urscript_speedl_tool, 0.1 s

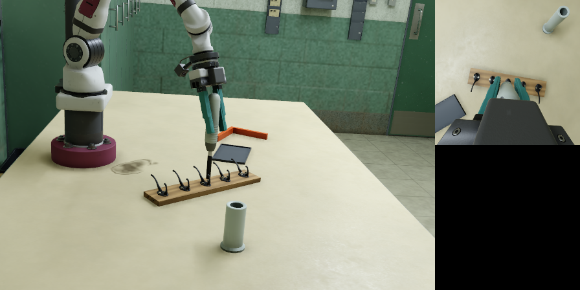R 23 332 1170, 25 93 -26, -72 0 -69, 30. Camera 1252, 2 31 95, 100 -8 0

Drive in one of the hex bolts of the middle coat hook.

speedl(in_tool([-0.004, -0.003, 0.014, 0.00, 0.00, 0.00]), a=5)
rq_move(255)
